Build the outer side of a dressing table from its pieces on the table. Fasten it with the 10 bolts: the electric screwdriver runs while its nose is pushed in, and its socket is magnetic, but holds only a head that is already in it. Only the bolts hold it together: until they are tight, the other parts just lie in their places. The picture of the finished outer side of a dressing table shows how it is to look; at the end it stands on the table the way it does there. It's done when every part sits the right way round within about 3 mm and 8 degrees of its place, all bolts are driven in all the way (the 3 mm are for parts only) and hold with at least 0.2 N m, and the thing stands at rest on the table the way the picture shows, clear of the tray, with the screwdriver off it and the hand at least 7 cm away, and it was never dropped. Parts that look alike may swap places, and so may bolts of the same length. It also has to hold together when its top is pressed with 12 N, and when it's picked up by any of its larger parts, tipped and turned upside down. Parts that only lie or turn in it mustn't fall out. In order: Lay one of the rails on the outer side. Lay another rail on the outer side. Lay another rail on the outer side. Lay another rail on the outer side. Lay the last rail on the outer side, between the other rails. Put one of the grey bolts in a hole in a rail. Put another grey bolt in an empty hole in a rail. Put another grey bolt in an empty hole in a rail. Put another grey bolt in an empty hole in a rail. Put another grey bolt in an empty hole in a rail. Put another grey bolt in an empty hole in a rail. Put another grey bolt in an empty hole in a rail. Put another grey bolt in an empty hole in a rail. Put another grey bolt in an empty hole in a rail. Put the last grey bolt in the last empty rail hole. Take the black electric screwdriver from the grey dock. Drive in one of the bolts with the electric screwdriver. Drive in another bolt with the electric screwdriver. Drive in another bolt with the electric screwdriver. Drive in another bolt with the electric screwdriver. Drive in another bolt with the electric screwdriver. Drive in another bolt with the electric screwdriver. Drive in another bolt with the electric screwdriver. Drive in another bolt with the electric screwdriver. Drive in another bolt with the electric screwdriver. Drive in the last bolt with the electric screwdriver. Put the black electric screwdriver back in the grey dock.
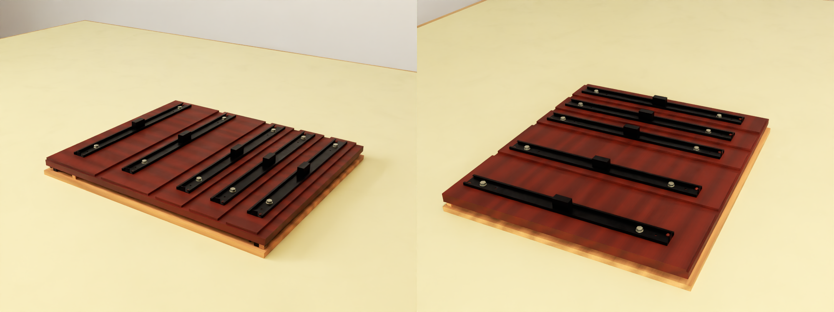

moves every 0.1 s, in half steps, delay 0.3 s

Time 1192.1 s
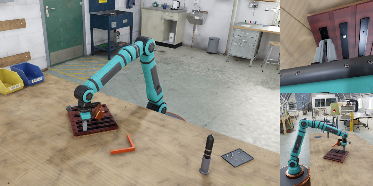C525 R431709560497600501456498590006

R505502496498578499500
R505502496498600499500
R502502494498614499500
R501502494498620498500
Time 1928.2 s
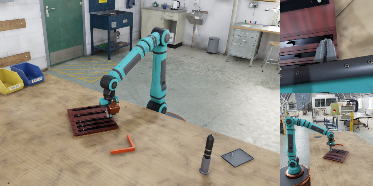C525 R463707595499600501590500544005

R502502501
R502500501
hold
hold
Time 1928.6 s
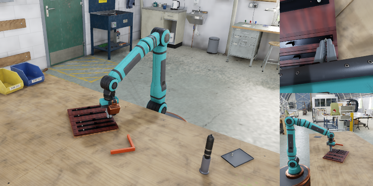C525 R463707595499600502590500544005

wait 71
R501500503
R501502503
R499504502
R500504500
R500504500
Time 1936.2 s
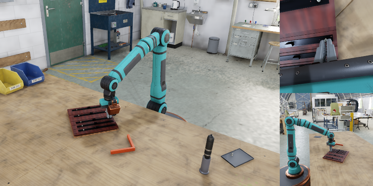C525 R463707595499600502590500544005

R500502500500498500500
R502500501500486500500
R504500502500468500500
R505500503500440500500
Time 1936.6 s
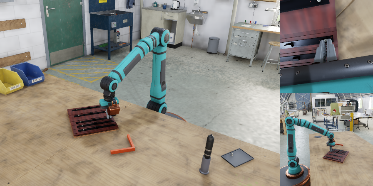C525 R463709595499600502590500544005

R507500504502418501500
R508500506502412501500
R506500505501418501500
R505500506500426500500
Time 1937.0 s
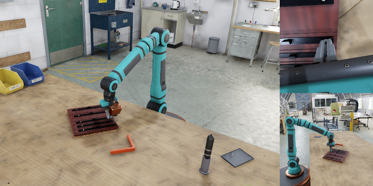C525 R463709595499600502582500557005

R504500507500430500500
R504500507500430500500
R501500508503430501500
R500500508502430501500
